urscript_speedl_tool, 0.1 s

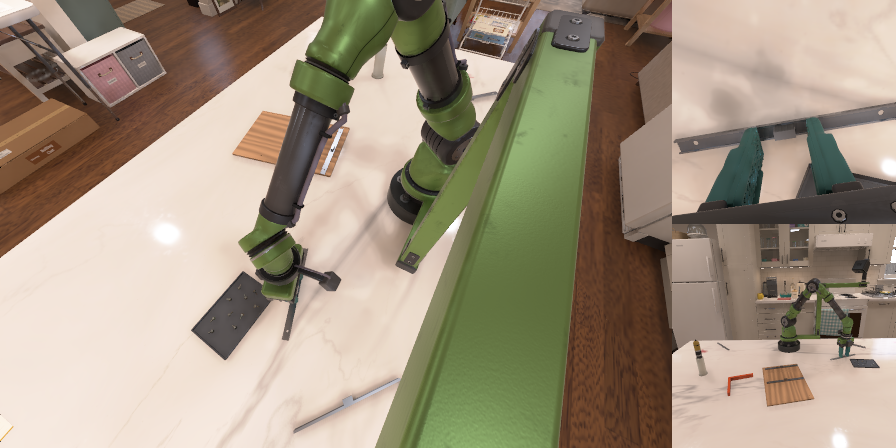R -91 509 140, 0 100 0, -13 0 -99, 40. Camera 530, 0 87 50, 100 0 0

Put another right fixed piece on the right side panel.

speedl(in_tool([0.026, 0.005, 0.001, 0.00, 0.00, 0.00]), a=5)
rq_move(147)
